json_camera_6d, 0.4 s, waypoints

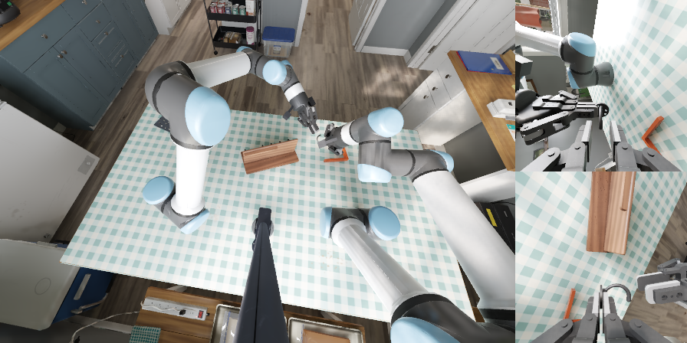R 285 -121 716, -16 2 99, -33 -94 -3, 3. L 240 -190 742, 49 87 5, -16 3 99, 22. Camera 842, 0 -42 -91
{"right": {"position": [0.285, -0.121, 0.716], "rotation": [-0.929, 0.332, -0.163, -0.331, -0.943, -0.034], "gripper": 0.003}, "left": {"position": [0.240, -0.190, 0.742], "rotation": [-0.859, 0.489, -0.154, -0.161, 0.030, 0.987], "gripper": 0.022}}

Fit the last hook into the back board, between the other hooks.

{"right": {"position": [0.285, -0.121, 0.716], "rotation": [-0.929, 0.332, -0.163, -0.331, -0.943, -0.035], "gripper": 0.000}, "left": {"position": [0.255, -0.166, 0.744], "rotation": [-0.857, 0.487, -0.172, -0.181, 0.029, 0.983], "gripper": 0.022}}
